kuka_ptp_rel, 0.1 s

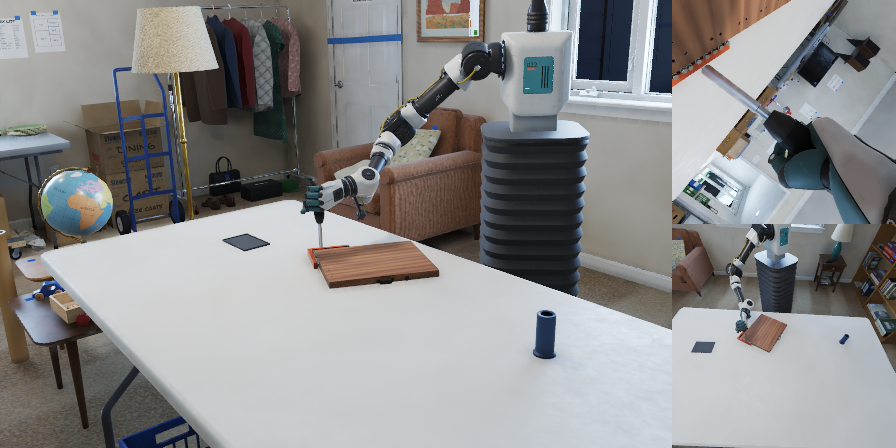R joints -17 49 71 -60 -40 36, 355 -705 179, 2 -100 -8, 99 3 -11, 0, tips 35 63 103, 20 37 69, 5 37 69, -9 33 64, -21 31 61. Torso joints 420. Base. Camera 2206 -254 692, -94 -17 -29, -17 98 -4

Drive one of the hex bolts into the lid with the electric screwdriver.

PTP_REL {A1 1.50, A2 -0.52, A3 -1.73, A4 -1.37, A5 1.05, A6 0.54}
